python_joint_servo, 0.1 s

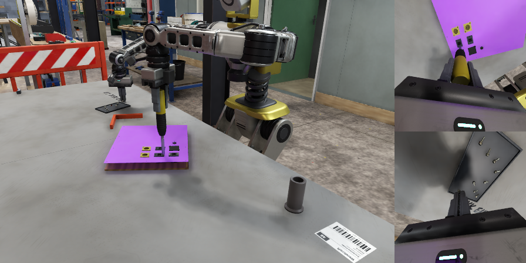R joints 87 84 -108 93 -98 75 -44, 349 -518 43, -9 -12 -99, 82 -57 0, 2. L joints 97 34 -90 97 -84 93 3, 453 128 199, 0 0 -100, -87 -50 0, 30. Torso joints 365. Base. Camera 836 921 485, -50 -77 -39, -84 55 0
right.servo_j([1.527, 1.471, -1.888, 1.626, -1.705, 1.318, -0.769])
right.gripper.move(0.002)
left.servo_j([1.689, 0.602, -1.570, 1.695, -1.466, 1.631, 0.049])
left.gripper.move(0.030)
torso.move(0.365)
base.move(0.000, 0.000, 0.000)

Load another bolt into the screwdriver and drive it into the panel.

right.servo_j([1.553, 1.469, -1.845, 1.667, -1.632, 1.382, -0.778])
right.gripper.move(0.000)
left.servo_j([1.682, 0.605, -1.573, 1.697, -1.470, 1.621, 0.047])
left.gripper.move(0.020)
